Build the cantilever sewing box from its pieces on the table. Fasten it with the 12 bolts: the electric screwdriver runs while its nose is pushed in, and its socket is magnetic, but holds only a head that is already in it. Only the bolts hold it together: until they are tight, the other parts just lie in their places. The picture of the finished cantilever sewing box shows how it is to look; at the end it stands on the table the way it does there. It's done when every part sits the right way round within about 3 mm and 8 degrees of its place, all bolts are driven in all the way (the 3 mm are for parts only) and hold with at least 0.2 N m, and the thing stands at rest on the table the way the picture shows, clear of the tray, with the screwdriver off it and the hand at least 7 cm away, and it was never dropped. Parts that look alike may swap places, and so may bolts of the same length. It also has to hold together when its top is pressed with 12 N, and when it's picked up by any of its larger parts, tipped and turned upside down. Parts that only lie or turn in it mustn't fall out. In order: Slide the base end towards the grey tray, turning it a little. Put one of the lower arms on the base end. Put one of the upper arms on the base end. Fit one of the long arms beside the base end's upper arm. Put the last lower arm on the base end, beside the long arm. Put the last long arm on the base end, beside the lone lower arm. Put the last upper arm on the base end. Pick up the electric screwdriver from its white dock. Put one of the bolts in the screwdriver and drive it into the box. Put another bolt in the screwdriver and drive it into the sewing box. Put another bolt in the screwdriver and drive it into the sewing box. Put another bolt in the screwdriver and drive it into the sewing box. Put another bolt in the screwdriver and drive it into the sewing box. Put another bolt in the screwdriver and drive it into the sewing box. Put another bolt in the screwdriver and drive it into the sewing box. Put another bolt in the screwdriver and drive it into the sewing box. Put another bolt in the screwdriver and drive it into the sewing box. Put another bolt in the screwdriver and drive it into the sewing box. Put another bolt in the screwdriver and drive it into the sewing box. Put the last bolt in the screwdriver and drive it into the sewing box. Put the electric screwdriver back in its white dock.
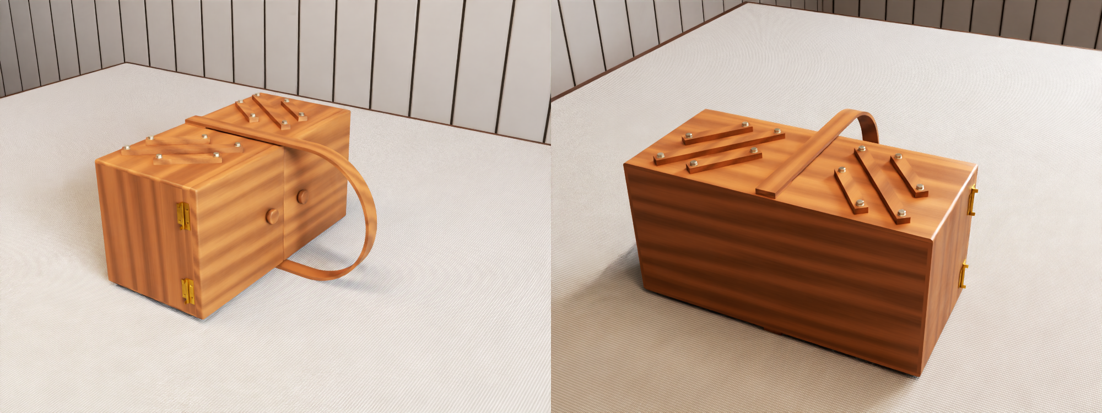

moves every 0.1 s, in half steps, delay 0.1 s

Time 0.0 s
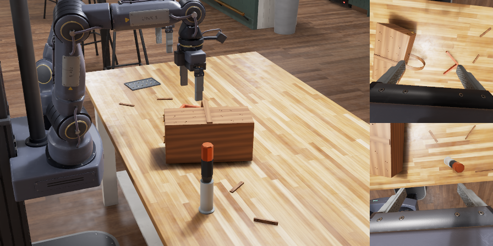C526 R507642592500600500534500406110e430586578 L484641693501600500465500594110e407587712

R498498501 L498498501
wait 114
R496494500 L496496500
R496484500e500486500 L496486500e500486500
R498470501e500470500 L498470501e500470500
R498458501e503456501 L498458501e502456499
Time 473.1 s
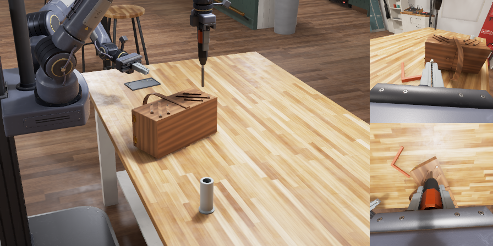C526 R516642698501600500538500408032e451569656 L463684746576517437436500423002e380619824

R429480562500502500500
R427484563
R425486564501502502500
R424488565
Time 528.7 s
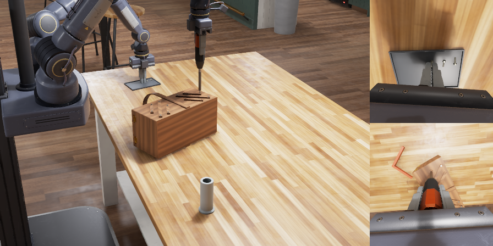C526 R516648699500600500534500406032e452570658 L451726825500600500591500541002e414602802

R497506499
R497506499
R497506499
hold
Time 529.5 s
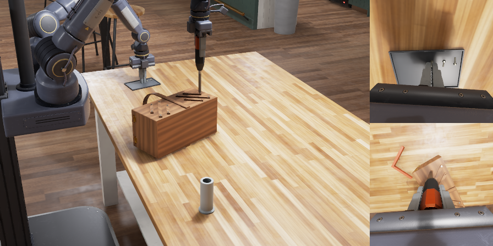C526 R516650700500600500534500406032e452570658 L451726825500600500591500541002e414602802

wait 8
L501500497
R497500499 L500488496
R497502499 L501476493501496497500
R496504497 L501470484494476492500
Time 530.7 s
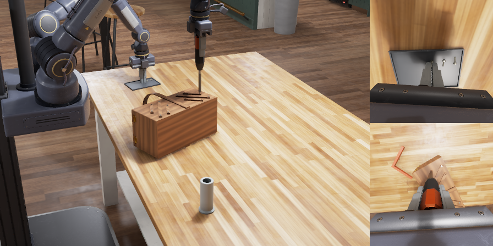C526 R516650700500600500534500406032e452570658 L451725824501600500591499541002e414601802

R498506496 L502472474485454488500
R499506498 L505474466479440486500
R499508498 L506474461477434487500
L509472457474432489500e473480505
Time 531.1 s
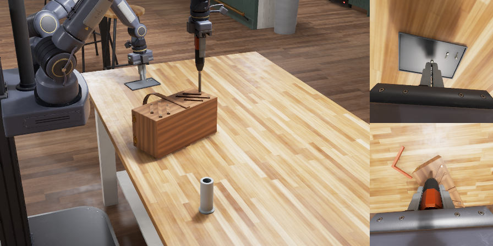C526 R516650700500600500534500406032e452570658 L452719820510599492575498567002e408596803

L508474455471434488500
R498506496 L509474452469436492500
R496508497 L510474454466438495500
L510476450464440496500
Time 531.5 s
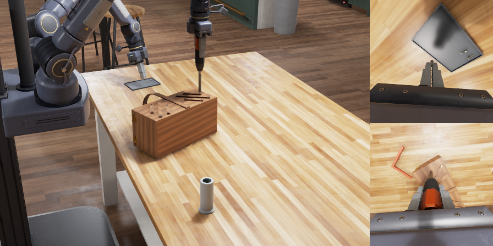C526 R516650700500600500534500406032e452570658 L454714810525595480532511594002e402592805

R497508499 L509476448461438498500
L507476449459440499500
R499510498 L507474449457444500500
L508474446454446504500
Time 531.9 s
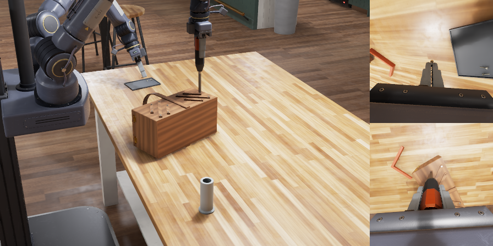C526 R515651700501600500534499406032e452570658 L456709799539587469487539591002e395591808

L510474445451446506500
L510472445450448508500e481508512
R499510498 L506472447448452509500
L505474445447454510500
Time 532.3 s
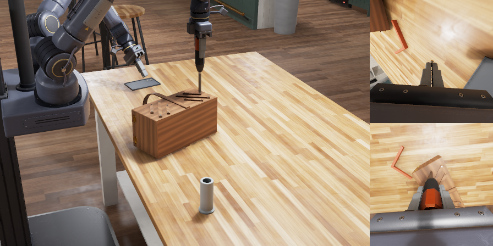C526 R516651700500600500534499406032e452571658 L458704788551575458452565558002e389592811

R497510499 L506476447445456511500
L506474447444458514500
L506472447442462515500
L507472449440464516500
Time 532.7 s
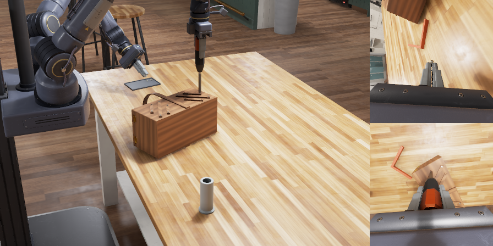C526 R516651700501600499534499406032e452571658 L459698776561560449433574507002e385595814

L505474450439466517500
L505474450440470518500
L505474450436474520500
L503474451435476518500
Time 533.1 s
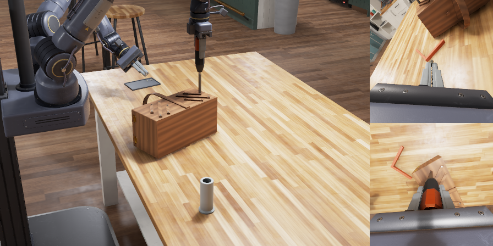C526 R516651700500600499534499406032e452571658 L461693765569543442429556456002e384601818

L504476452436478520500
L504476452438484519500
L504474448446488517500
L504476455467492511500
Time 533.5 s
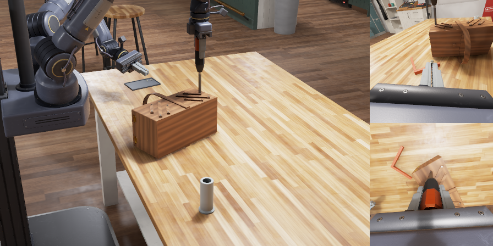C526 R516651700501600499534499406032e452571658 L462688754574524437433515427002e385610821

L502478461487496505500
L501486477498500501500
hold
hold
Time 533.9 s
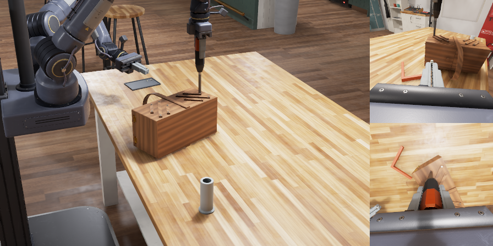C526 R516651700500600499534499406032e452571658 L463684747575518437436500423002e386613821

hold
hold
hold
hold
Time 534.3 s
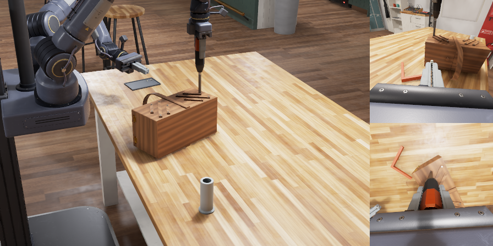C526 R516651700500600499534499406032e452571658 L463683747575518437436500423002e386613821

hold
hold
hold
hold
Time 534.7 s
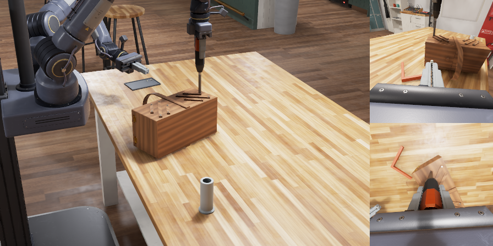C526 R516651700500600499534499406032e452571658 L463683747575518437436500423002e386613821

hold
hold
hold
hold
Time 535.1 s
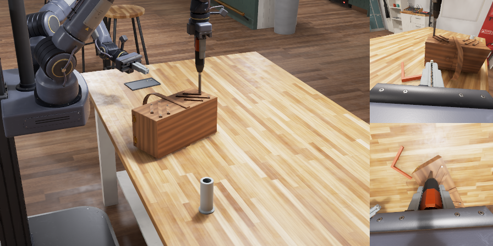C526 R516651700500600499534499406032e452571658 L463683747575518437436500423002e386613821

hold
hold
hold
hold
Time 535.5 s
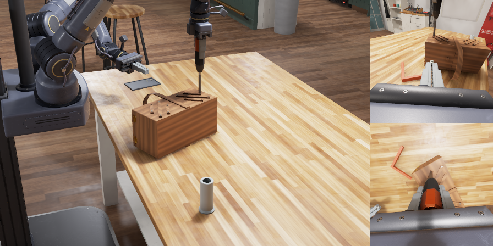C526 R516652700500600499534499406032e452571658 L463683747575518437436500423002e386613821

hold
hold
hold
hold
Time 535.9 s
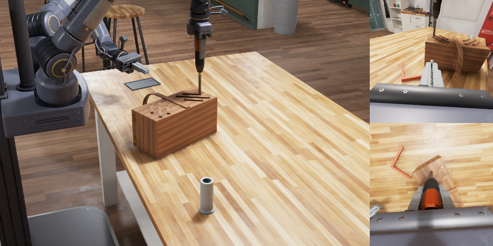C526 R516652700500600500535499406032e452571658 L463683747575518437436500423002e386613821

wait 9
R499502498
R499498498
R499500498502496499500
R496500497502490499500
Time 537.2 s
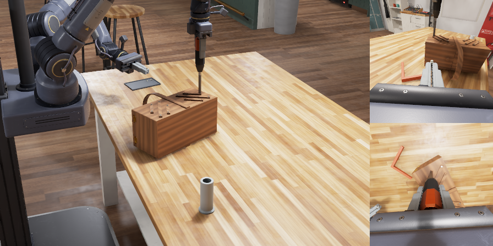C526 R516651700500600500535500406032e452571658 L463684747575518437436500423002e386613821

R497498499
R497494499
R497484499
R497472499
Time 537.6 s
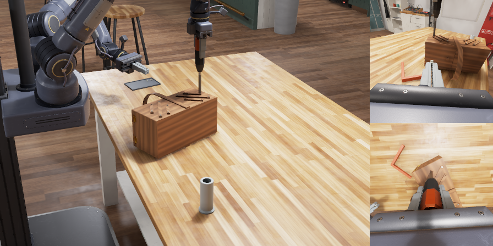C526 R516651700500600500539500408032e452571658 L463684747575518437436500423002e386613821

R487462509
R471460522
R452460541
R436466554500502500500
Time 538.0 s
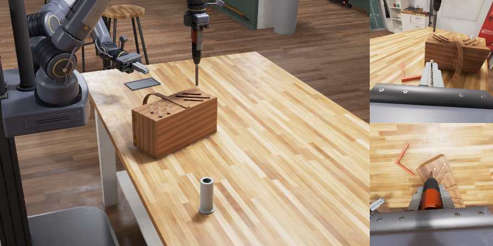C526 R511643703501600500538500408032e450568658 L463683747575518437436500423002e386613821

R431474561
R431480561500502500500
R428484565
R428486565501502502500
